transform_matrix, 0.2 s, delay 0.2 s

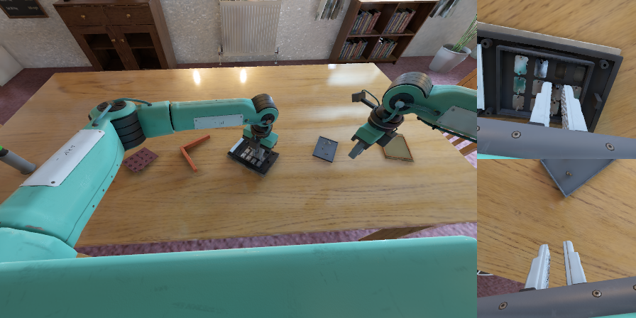R 455 -389 133, 0 0 -100, 53 -85 0, 18. L 544 -101 28, 0 0 -100, -61 -79 0, 14. Base. Head -3 54. Camera 128 -7 581, 58 -3 -81, -5 -100 0
right matrix: 0.850 0.526 -0.002 0.455 0.526 -0.850 0.004 -0.389 0.001 -0.005 -1.000 0.133; gripper: 0.018
left matrix: 0.789 -0.615 0.001 0.544 -0.615 -0.789 -0.004 -0.101 0.003 0.003 -1.000 0.028; gripper: 0.014
base: 0.000 0.000 0.000
head: -0.054 0.944

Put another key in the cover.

right matrix: 0.851 0.526 -0.001 0.455 0.526 -0.851 0.004 -0.389 0.001 -0.004 -1.000 0.133
left matrix: 0.789 -0.615 0.000 0.544 -0.615 -0.789 -0.003 -0.101 0.002 0.002 -1.000 0.030; gripper: 0.029
